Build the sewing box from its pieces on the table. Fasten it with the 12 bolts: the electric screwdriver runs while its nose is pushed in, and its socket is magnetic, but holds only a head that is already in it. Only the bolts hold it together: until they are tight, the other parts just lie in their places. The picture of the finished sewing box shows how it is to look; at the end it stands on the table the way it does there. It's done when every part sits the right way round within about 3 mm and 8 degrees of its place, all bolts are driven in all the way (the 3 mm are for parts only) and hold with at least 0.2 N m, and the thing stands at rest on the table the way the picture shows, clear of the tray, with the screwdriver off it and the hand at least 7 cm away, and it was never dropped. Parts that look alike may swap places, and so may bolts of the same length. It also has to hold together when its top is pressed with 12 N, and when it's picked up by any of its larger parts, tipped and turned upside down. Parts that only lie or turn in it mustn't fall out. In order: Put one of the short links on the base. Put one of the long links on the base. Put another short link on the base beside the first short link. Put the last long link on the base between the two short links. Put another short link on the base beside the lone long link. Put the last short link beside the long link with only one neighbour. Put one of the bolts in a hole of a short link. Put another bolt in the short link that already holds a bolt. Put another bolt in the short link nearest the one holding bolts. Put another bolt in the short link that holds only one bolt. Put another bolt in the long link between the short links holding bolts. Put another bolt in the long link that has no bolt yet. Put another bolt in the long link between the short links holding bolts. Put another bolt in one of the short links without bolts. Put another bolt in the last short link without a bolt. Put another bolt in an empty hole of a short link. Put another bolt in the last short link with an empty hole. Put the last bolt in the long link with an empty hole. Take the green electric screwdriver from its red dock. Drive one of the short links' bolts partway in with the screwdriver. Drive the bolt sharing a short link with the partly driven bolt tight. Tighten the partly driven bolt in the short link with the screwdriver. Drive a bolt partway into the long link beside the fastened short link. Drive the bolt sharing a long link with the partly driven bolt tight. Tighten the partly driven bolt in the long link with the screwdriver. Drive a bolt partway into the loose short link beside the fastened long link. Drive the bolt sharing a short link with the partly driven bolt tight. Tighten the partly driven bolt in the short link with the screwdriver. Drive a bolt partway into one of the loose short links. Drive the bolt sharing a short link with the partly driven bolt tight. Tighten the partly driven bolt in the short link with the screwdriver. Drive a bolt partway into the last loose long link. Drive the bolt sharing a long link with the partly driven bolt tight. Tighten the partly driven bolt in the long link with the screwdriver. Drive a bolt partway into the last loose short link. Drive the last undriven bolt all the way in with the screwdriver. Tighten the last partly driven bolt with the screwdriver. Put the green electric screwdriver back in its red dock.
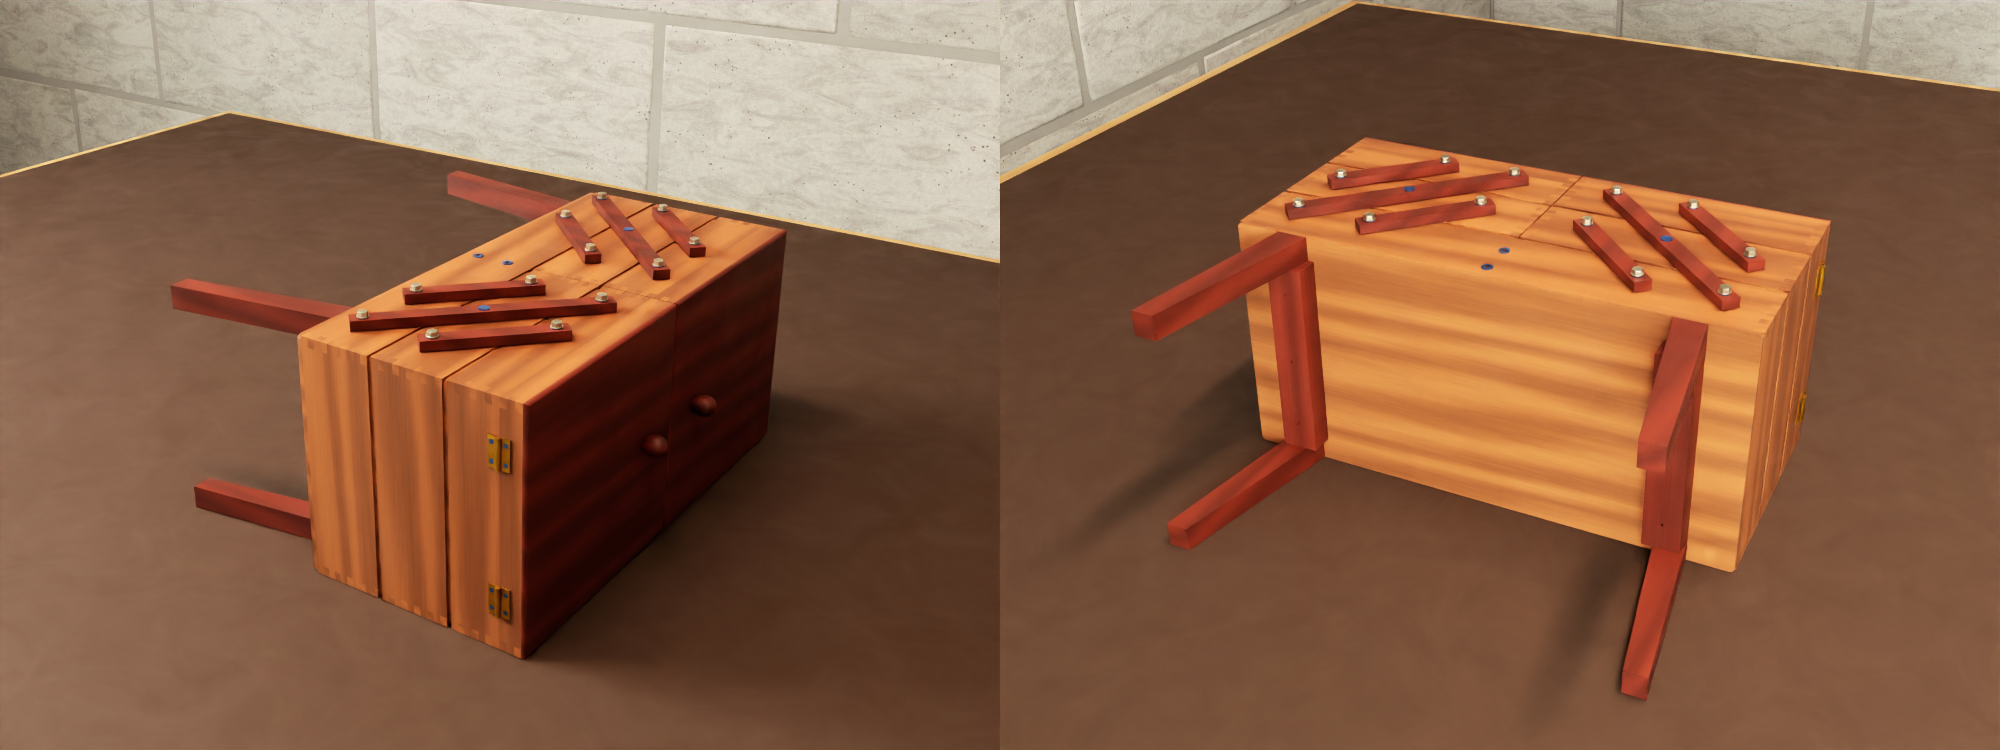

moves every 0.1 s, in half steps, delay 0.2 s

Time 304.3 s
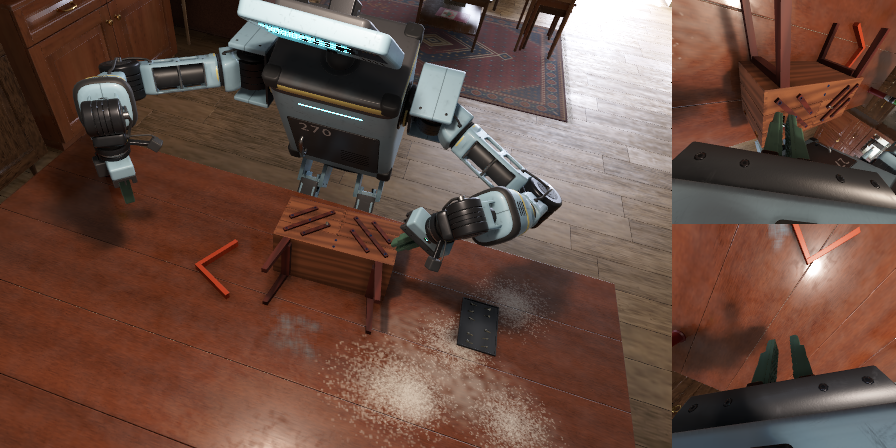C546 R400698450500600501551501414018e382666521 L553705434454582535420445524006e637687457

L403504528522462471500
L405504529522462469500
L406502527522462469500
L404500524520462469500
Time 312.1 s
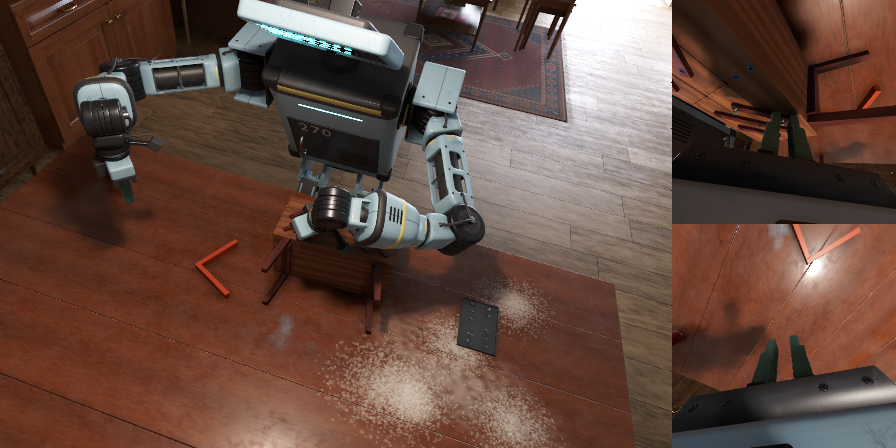C546 R400698450500600501551501414018e382666521 L503714447476586544414503449012e589690435

hold
hold
hold
hold
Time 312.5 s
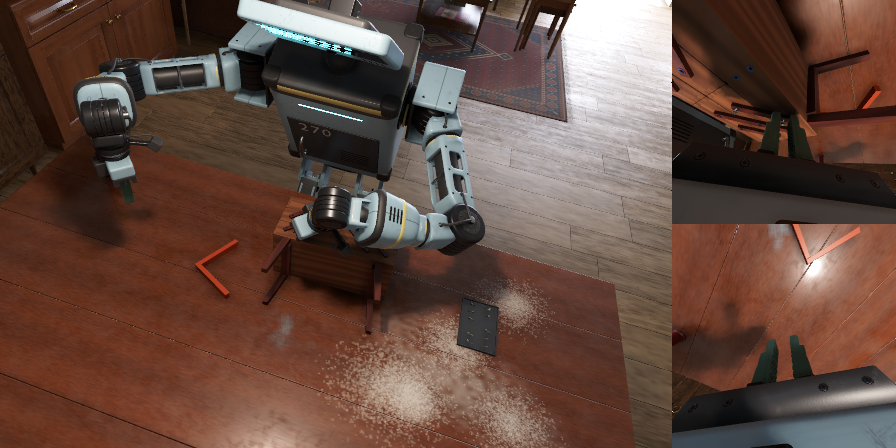C546 R400698450500600501551501414018e382666521 L503714447476586544414503449012e589690435

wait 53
L500494500
L500486500500502500500
L503474499497504503500
L510466495496508507508
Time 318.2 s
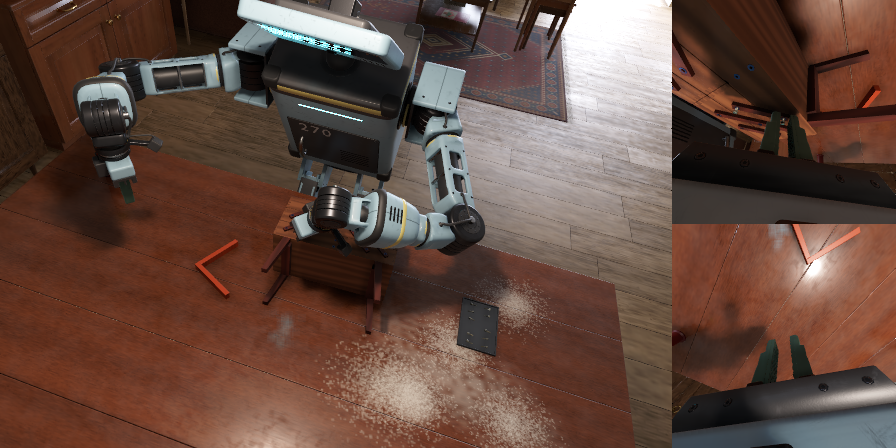C546 R400698450500600501551501414018e382666521 L503713447477586544414503449012e588690435

L529466488494514513500
L545472483490522520500
L565484479486530525500
L580492473485534529500
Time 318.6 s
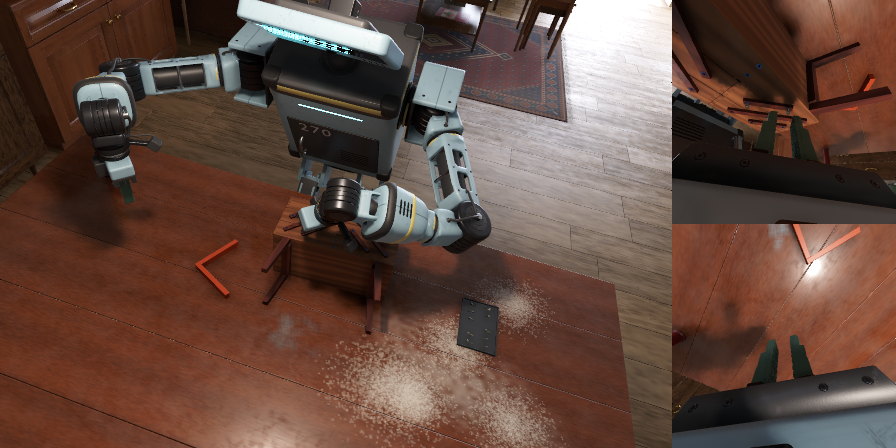C546 R400698450500600501551501414018e382666521 L507707445474587543410494457020e591687434

L588496467481536532500
L591498466480536531500
L591500464478536529500
L591502464476536528500
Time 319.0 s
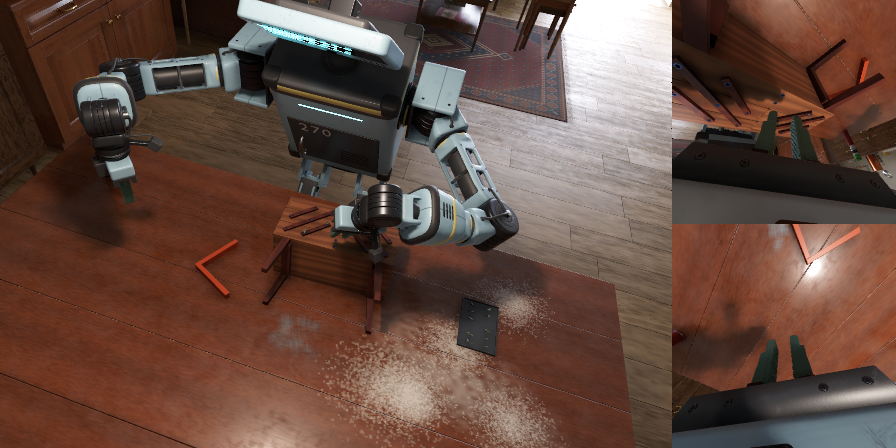C546 R400698450500600501551501414018e382666521 L525705439465585539406469483020e609688439

L593502465476536530500
L595500465474536529500
L593498465472536529500
L593498465472536529500
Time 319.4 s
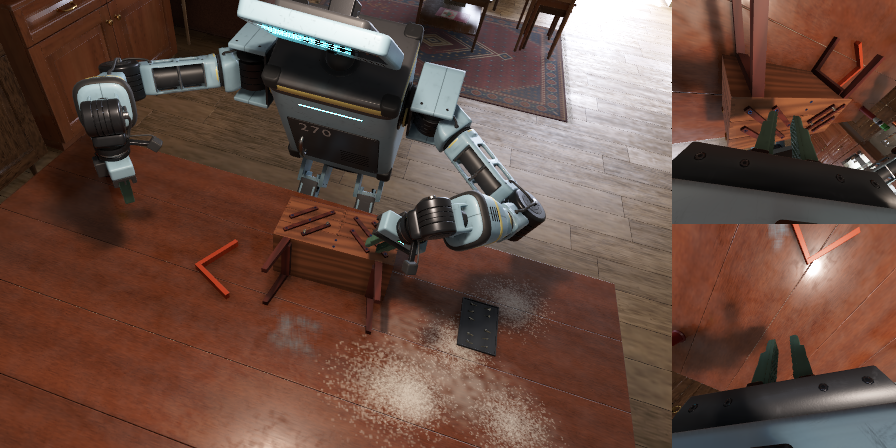C546 R400698450500600501551501414018e382666521 L545705431456583535415449515020e627688449

L591502464471536526500
L589510463469534526500
L586520467469534526500
L582532467469534524500
